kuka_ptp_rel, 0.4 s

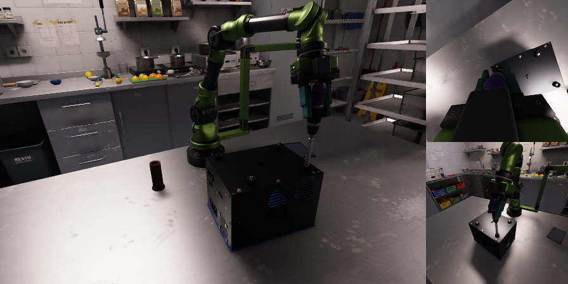R joints -14 18 0 70 -39 86 12, 497 79 342, 38 -14 -91, -34 -94 0, 34. Camera 886 -369 524, -83 38 -42, 43 90 -3

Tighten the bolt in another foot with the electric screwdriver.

PTP_REL {A1 0.09, A2 0.22, A3 0.00, A4 0.31, A5 0.25, A6 -0.68, A7 0.30}
GRIP(0.2)
